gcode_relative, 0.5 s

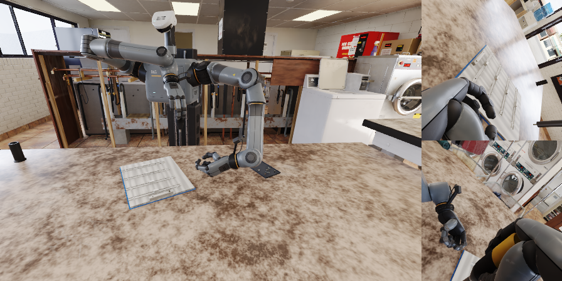R 406 197 1027, 3 3 -100, 82 57 5, 27, tips 17 27 123, 26 70 124, 6 70 124, -14 42 56. L 440 302 849, -52 -85 -5, -76 43 49, 1, tips 17 -34 107, 25 -59 109, 6 -44 75, -13 -40 66. Base. Camera 1150 526 1245, -90 -23 -38, -26 97 2

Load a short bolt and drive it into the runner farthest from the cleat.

T1 G91 G1 X-7.7 Y-50.0 Z-29.3 A-0.1 B0.4 C0.0 S11.3
T2 G91 G1 X4.5 Y111.2 Z-7.9 A15.0 B-12.2 C3.6 S1.3
